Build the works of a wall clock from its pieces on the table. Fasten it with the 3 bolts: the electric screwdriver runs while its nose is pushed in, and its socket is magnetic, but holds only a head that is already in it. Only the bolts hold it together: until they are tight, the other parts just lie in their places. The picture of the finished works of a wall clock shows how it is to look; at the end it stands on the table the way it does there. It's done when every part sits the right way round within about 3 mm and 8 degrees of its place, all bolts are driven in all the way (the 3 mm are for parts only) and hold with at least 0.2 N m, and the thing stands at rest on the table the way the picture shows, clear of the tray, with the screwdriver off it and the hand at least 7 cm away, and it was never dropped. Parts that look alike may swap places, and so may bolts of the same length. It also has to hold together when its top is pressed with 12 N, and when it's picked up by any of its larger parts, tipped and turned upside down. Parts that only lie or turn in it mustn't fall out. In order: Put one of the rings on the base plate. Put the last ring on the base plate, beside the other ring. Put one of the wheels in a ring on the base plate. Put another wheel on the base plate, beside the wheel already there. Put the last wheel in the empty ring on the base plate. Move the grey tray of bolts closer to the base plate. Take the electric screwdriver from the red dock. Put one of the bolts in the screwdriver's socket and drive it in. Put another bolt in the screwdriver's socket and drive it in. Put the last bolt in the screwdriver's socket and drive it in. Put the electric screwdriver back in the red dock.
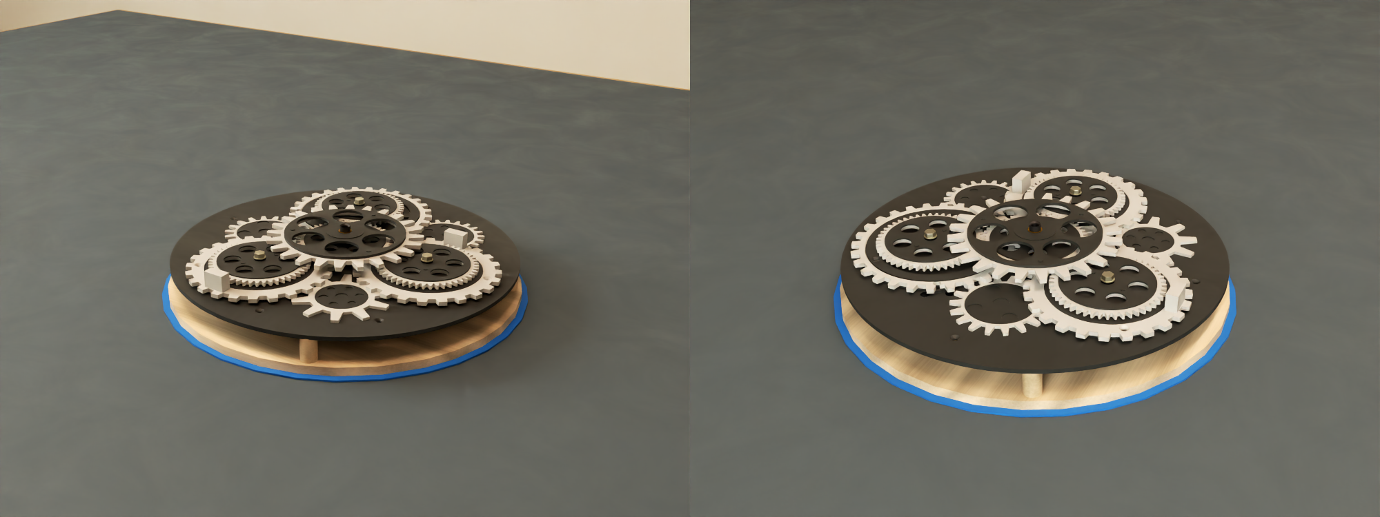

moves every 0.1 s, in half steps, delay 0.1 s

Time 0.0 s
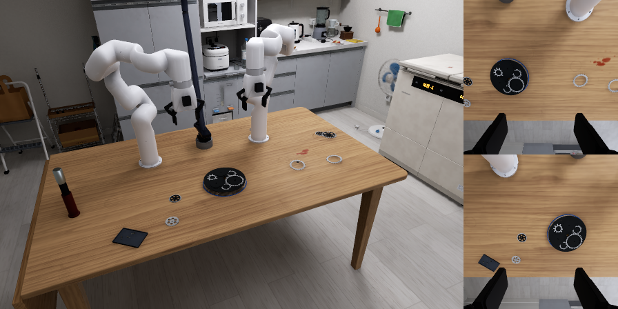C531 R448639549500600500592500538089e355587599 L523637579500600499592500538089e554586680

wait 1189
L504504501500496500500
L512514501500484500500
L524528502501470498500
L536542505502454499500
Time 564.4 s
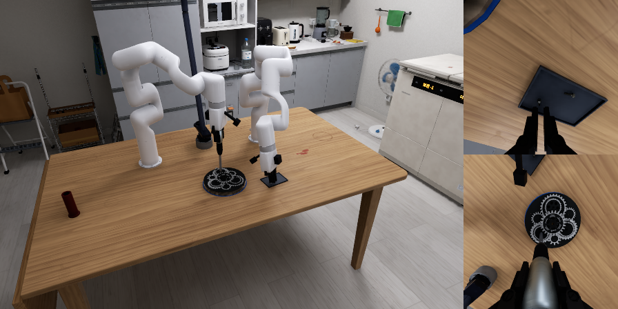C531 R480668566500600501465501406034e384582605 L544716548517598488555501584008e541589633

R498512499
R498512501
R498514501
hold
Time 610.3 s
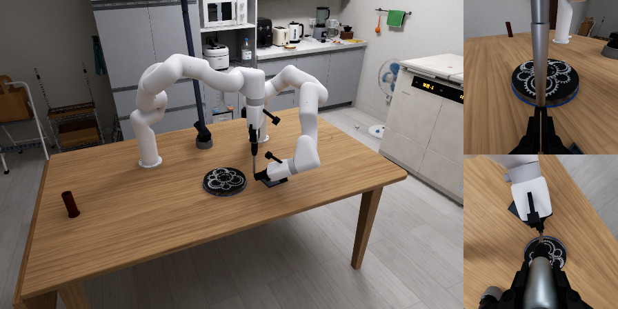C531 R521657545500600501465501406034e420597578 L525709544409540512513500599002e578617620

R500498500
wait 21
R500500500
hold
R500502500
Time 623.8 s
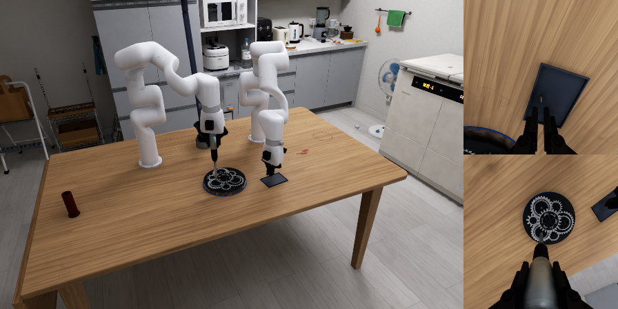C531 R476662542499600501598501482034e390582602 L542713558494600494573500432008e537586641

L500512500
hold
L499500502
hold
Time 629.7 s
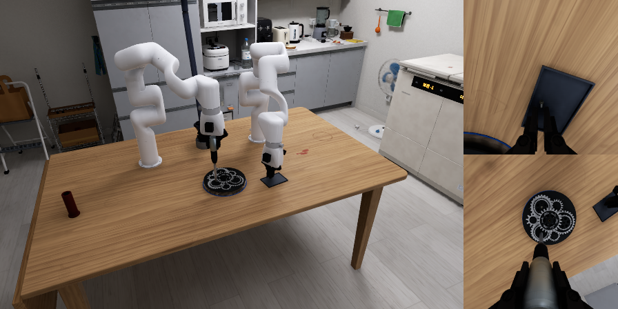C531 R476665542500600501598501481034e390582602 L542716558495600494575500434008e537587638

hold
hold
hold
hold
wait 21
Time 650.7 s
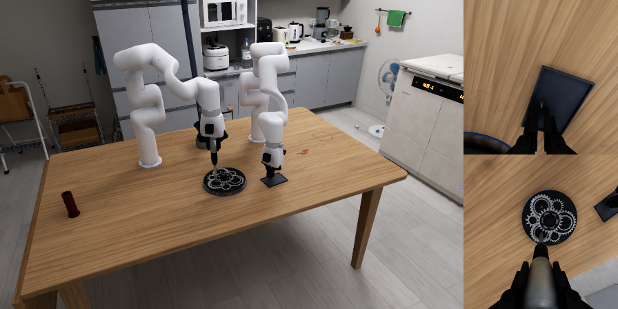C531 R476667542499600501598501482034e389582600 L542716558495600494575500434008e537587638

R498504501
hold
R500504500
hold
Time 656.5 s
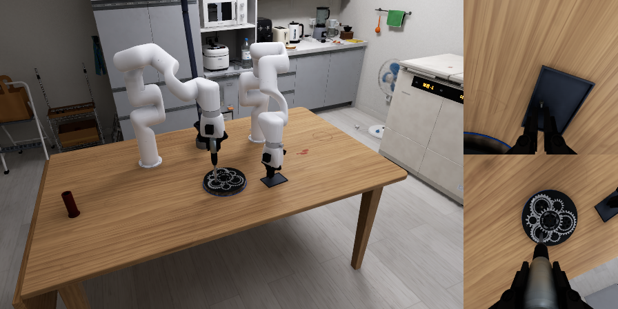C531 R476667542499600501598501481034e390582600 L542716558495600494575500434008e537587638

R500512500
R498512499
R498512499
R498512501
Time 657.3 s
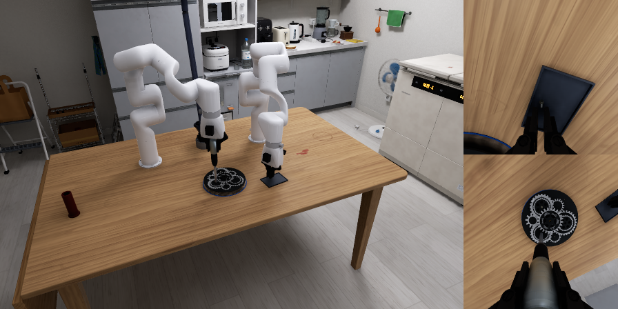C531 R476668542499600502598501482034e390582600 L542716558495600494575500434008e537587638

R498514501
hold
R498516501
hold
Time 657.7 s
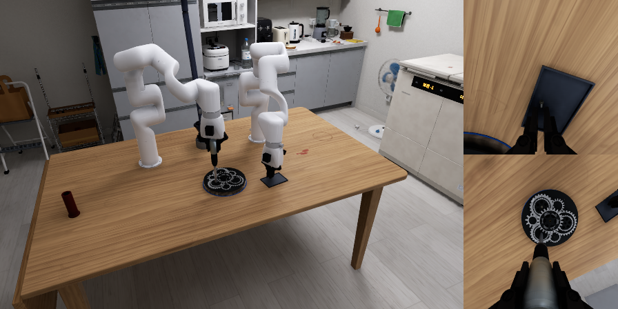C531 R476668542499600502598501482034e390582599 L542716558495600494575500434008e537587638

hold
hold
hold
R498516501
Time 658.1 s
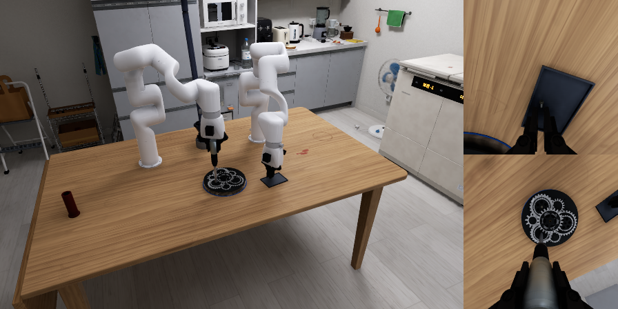C531 R476669542499600502598501482034e390582599 L542716558495600494575500434008e537587638

hold
hold
hold
hold
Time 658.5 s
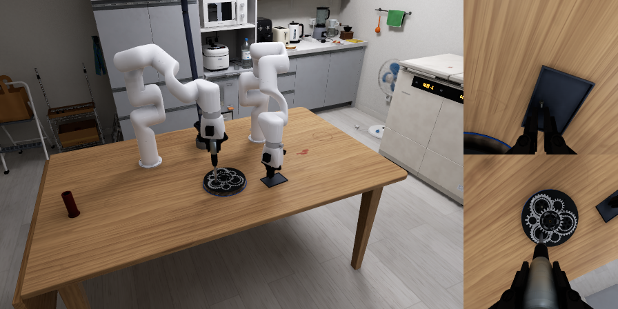C531 R476669542499600502598501482034e390582599 L542716558495600494575500434008e537587638

hold
R498516501
hold
hold
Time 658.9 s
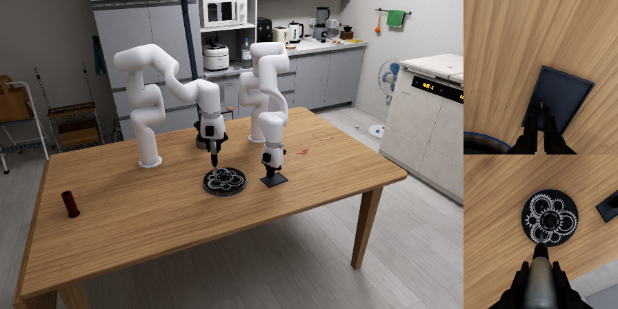C531 R476669542499600502598501482034e390582599 L542716558495600494575500434008e537587638

hold
hold
hold
R498516501
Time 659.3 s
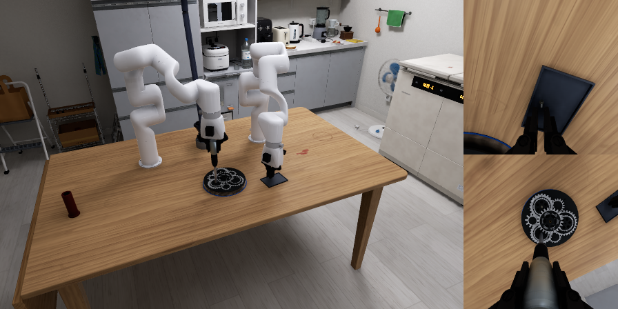C531 R476669542499600502598501482034e390582599 L542716558495600494575500434008e537587638

hold
hold
hold
R498516501
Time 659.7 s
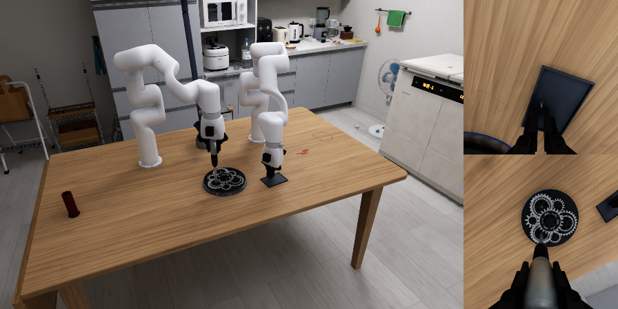C531 R476669542499600502598501482034e390582599 L542716558495600494575500434008e537587638

hold
hold
hold
hold
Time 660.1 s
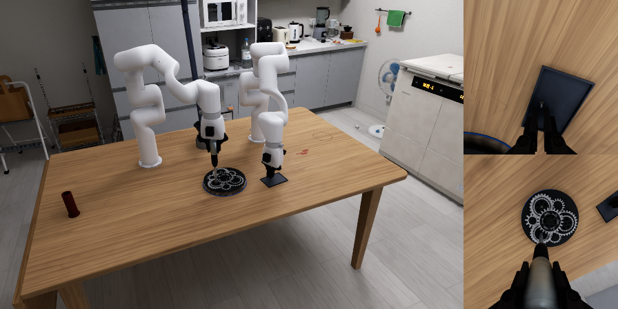C531 R476669542499600502598501482034e390582599 L542716558495600494575500434008e537587638

hold
hold
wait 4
R498502501
R498478501
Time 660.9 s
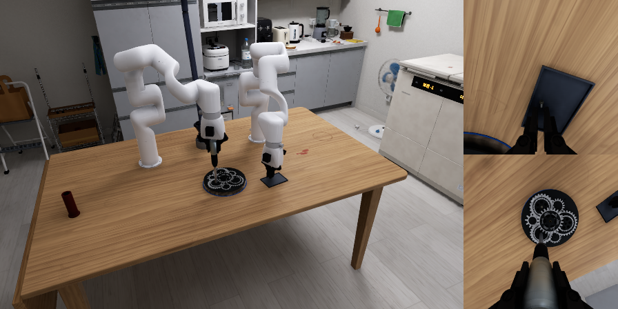C531 R476669542499600502598501482034e390582599 L542716558495600494575500434008e537587638

R498472501
R500480500
hold
hold
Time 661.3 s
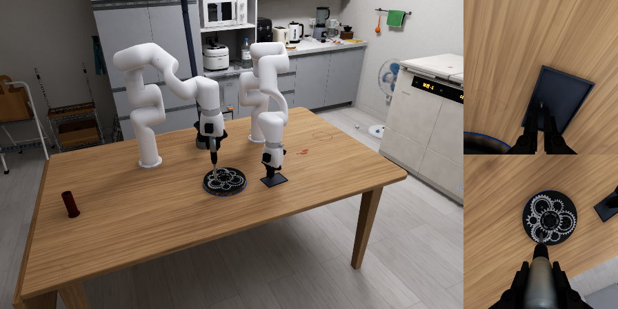C531 R475665542500600501598501482034e389582601 L542716558495600494575500434008e537587638

hold
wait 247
L499502498501504498500
L499504496502506499500
L499504498502506499500
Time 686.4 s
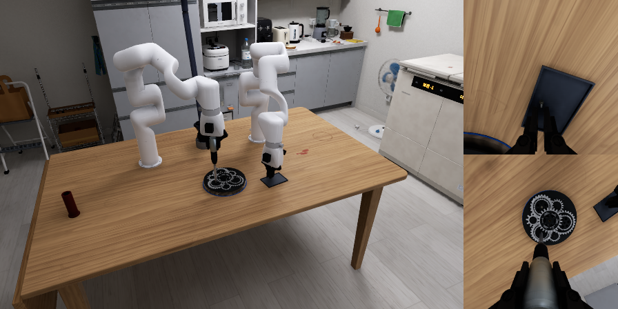C531 R476665542499600501598501482034e389582600 L542717558495600494574499433008e537587638

L501502498
L498504499
L500506500
L500506500
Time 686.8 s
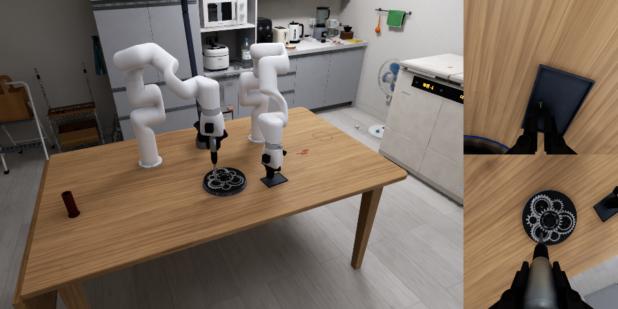C531 R476665542499600501598501482034e389582600 L542717558496600495572500431008e537587637

L500504500
L500504500
L500506500
L500506500
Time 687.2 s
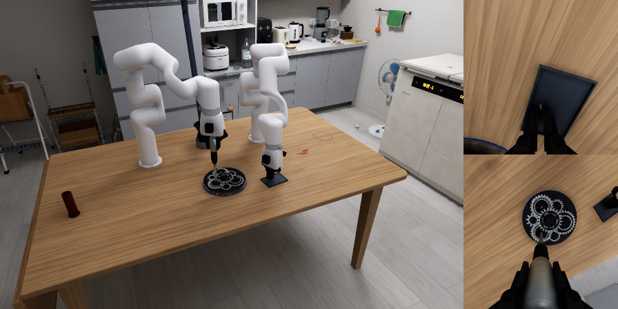C531 R476665542499600501598501482034e389582600 L542718558496600495572500431008e537588636

L500504500
L500504500
hold
L499504502
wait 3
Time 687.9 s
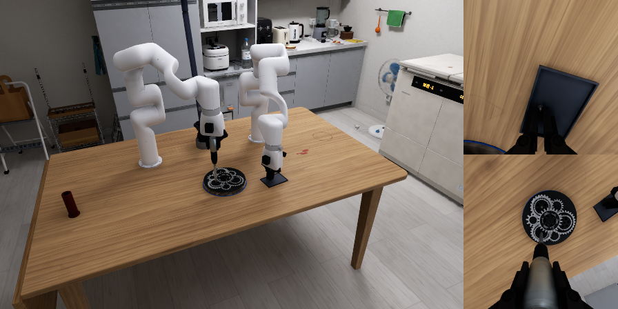C531 R476665542499600501598501482034e389582600 L542719558496600495572500431008e537588636

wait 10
Le490500497
hold
hold
hold
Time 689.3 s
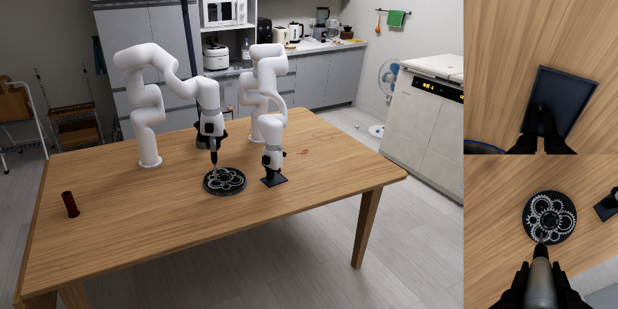C531 R476665542499600501598501482034e389582600 L542719558496600495572500431008e536588636

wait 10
L499502502500500500495
hold
L500502500500500500493
hold
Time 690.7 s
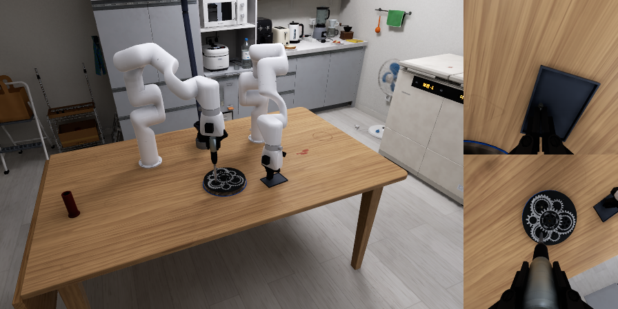C531 R476665542499600501598501482034e389582600 L541719558496600495572500431003e536588636

hold
hold
hold
hold
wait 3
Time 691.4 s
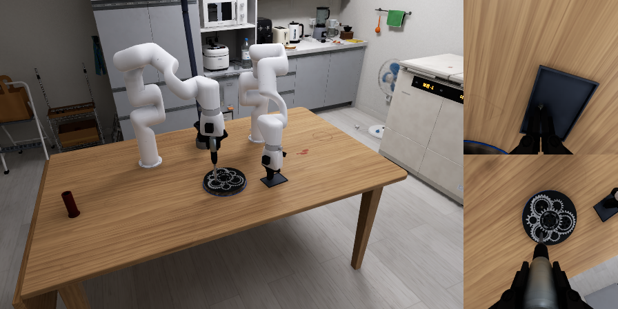C531 R476665542499600501598501482034e389582600 L542719558496600495572500431002e536588635

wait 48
L500500500
L499486502
L499468502
L499456496497508503500
L497460495497520505500
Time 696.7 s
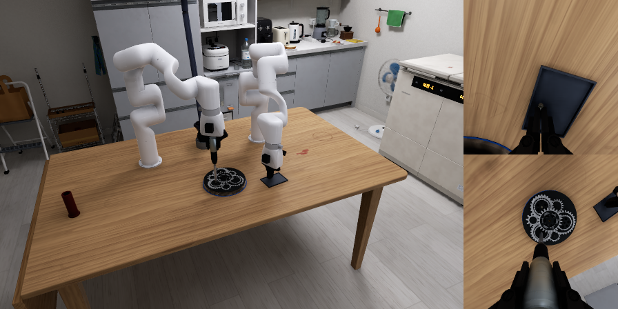C531 R476665542499600501598501482034e389582600 L541716558496600495572499431002e536587638

L495474495496534509500
L492488492493546513500
L493500494492554516500
L491500494489562518500
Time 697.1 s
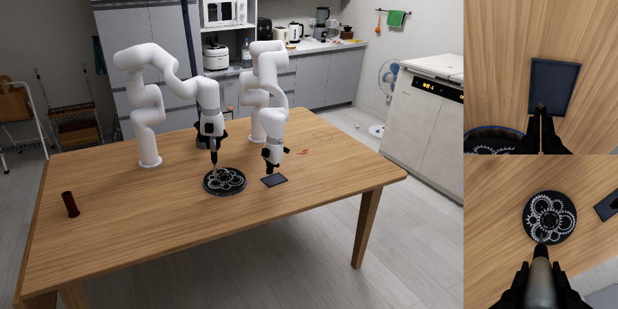C531 R476665542499600501598501482034e389582600 L541710557489599493555500416002e536585642

L489500493487564517500
L490500491485566517500
L489500493485564517500
L489502493483564516500
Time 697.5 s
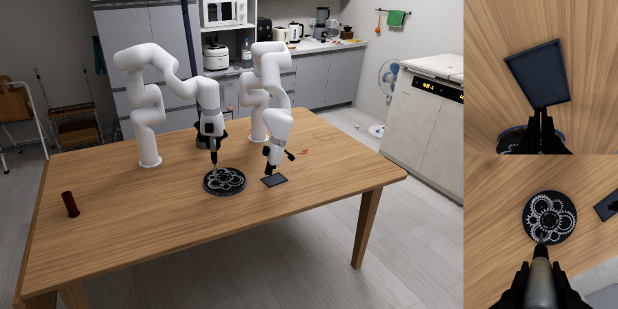C531 R476665542499600501598501482034e389582600 L539710556474596493512496401002e539586639

L489500493481562518500
L489500493478562519500
L491500494476562519500
L489498493475560518500
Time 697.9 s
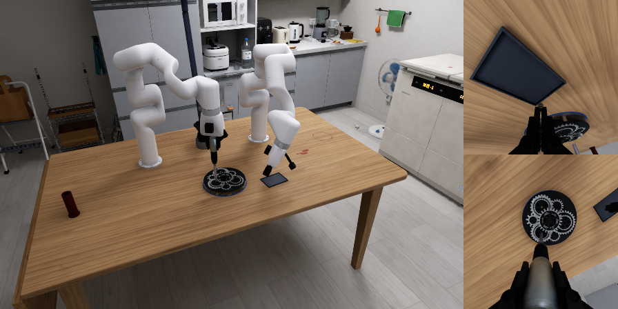C531 R476665542500600501598501482034e389582600 L537711554459591496468482407002e542588636

L492498492472558520500
L492498492470558521500
L492500492468556520500
L490500491465556522500
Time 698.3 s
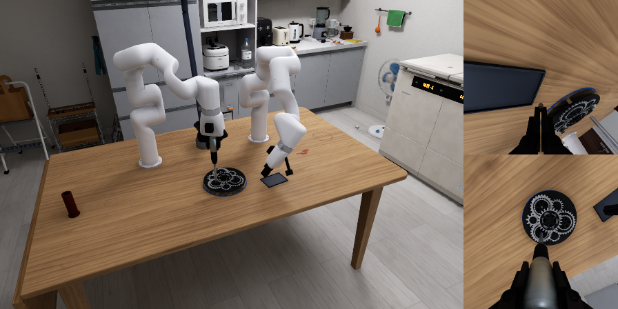C531 R476665542500600501598501482034e389582600 L535711553448586499440463429002e546591632

L490502491463554521500
L490500491461552523500
L490498491459548522500
L491500494457548522500
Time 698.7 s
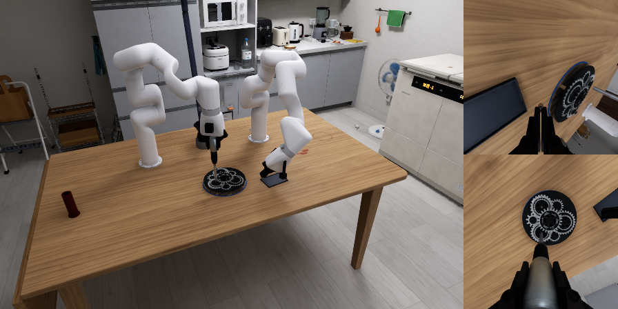C531 R476665542500600501598501482034e389582600 L532711551435576502426437476002e552594627

L489500493457546522500
L490500491455546523500
L490498491452544525500
R500496500 L491498494452540525500
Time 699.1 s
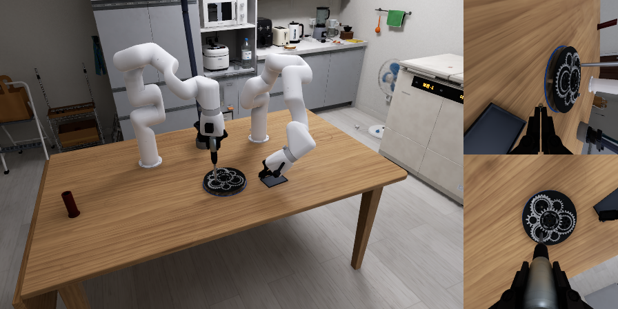C531 R476665542500600501598501482034e389582600 L530711549424565504437426523002e558599624

R500482500 L489498493448538524500
R502464501 L491498494448536524500
R520452501 L492498492446534525500
R543456503 L492500492446532525500
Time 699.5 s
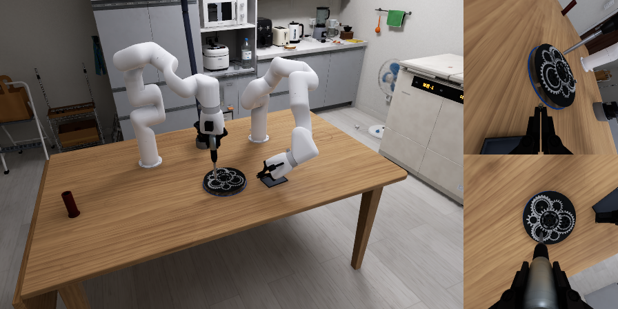C531 R475663542499600501598501482034e389582601 L528710548416555505458431560002e565605621

R571464504 L492500492446530525500
R593472502 L492498492446530525500
R609478504 L493498494448528524500
R612480505 L493498496451524522500
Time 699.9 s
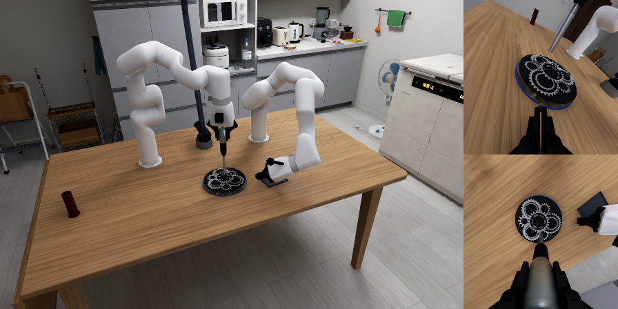C531 R489654542499600501598501481034e396584592 L527710546409540507490461591002e573612619

R609478504 L493498494456520519500
R597482503498500499500 L495500495464516517500
R577486499498500499500 L495500497476512512500
R565492503 L498500499483508508500
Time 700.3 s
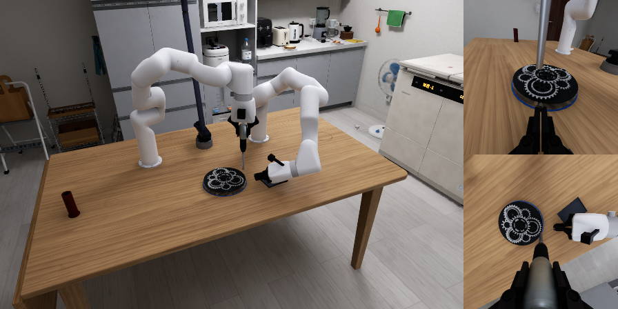C531 R511651543499600501598502481034e412592579 L525710544405529511509492599002e578620617

R539502500 L501498498491504504500
R521510499
R508508500 L500500500
R502502501
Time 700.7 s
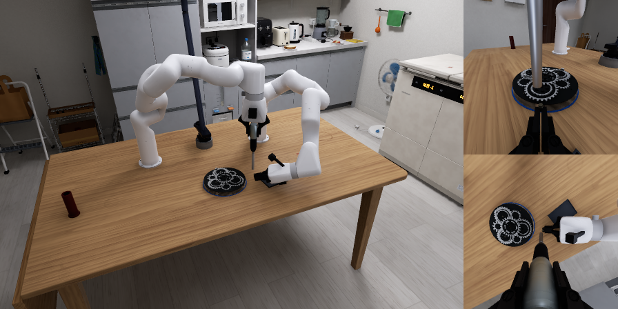C531 R520651543499600501598502482034e420598575 L525710544404526512512500599002e580622617

hold
hold
hold
hold
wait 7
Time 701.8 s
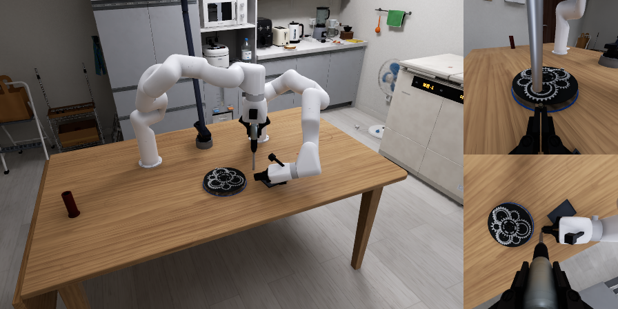C531 R521652543499600501598501482034e420598575 L525710544404527512512500599002e580622617

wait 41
R500500500
R501508502
R503518503
R503522505
R503518503
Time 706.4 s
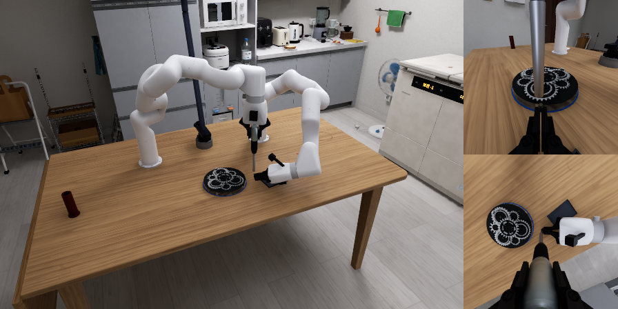C531 R521654544499600501598501482034e420598575 L525710544404527512512500599002e580622617

R501510502
hold
hold
R500498500
hold
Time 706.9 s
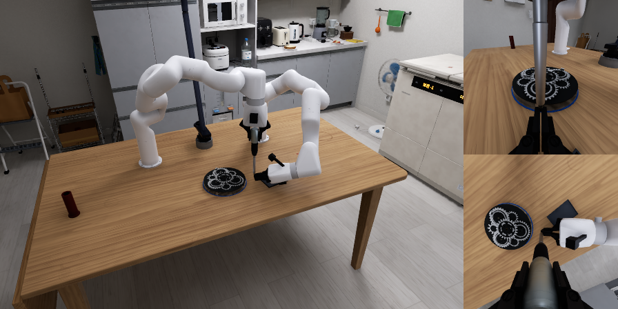C531 R521657544499600501598501482034e420598575 L525710544404527512512500599002e580622617

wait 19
R500500500
hold
R500502500
R500502500
R500502500
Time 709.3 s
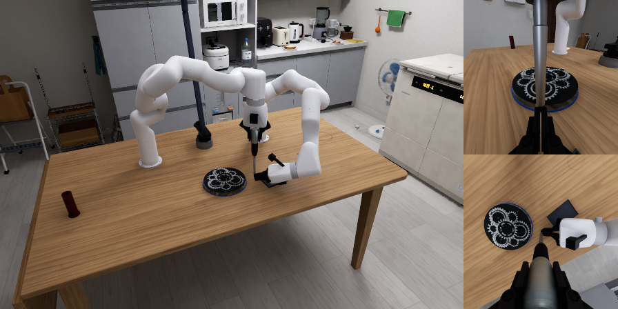C531 R521657544499600501598501482034e420598575 L525710544404527512512500599002e580622617

R500502500
R500502500
R500502500
R500502500 L500498500
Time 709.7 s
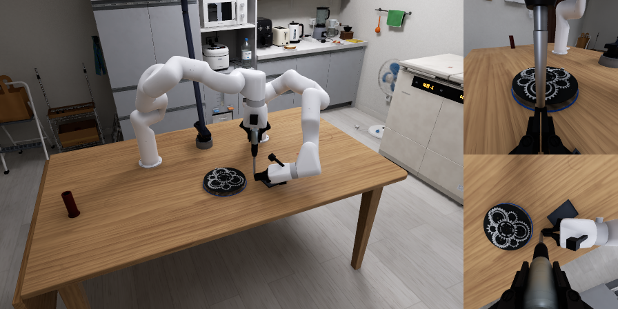C531 R521658544499600501598501482034e420598575 L525710544404527512512500599002e580622617

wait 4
R500502500500508500500
R500502500500542500500
R500502500500576500500
R500502500498592499500
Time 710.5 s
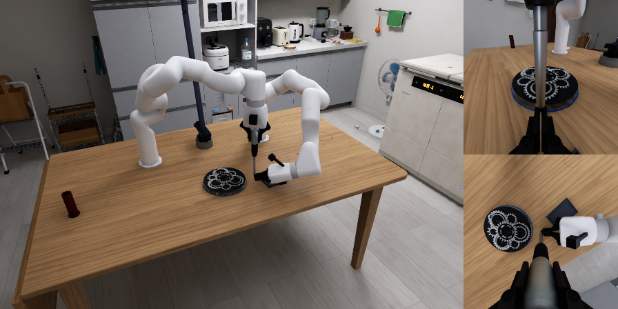C531 R521658544499600501595501469034e420598576 L525710544404527512513500599002e580622617

R499498502498596499500
R499498502500594500500
R498498499500594500500
R500500500500592500500
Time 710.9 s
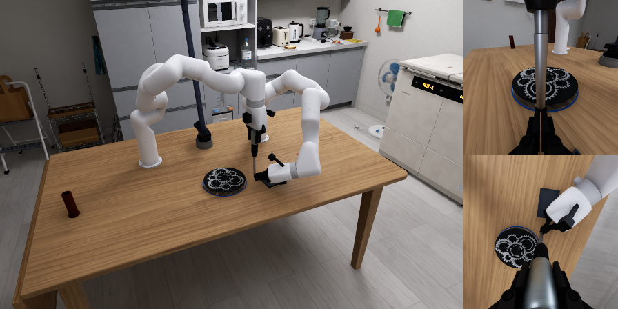C531 R521658545499600501553501416034e421597578 L525710544404527512513500599002e580622617

R499500502498594499500
R500500500500596500500
R500500500500594500500
R500500500500596500500
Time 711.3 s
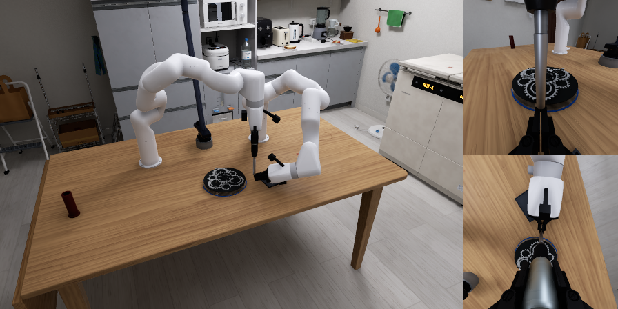C531 R521658545500600501488501401034e421597580 L525710544404527512513500599002e580622617

R499500502498570501500
R500500500499534502500
hold
hold
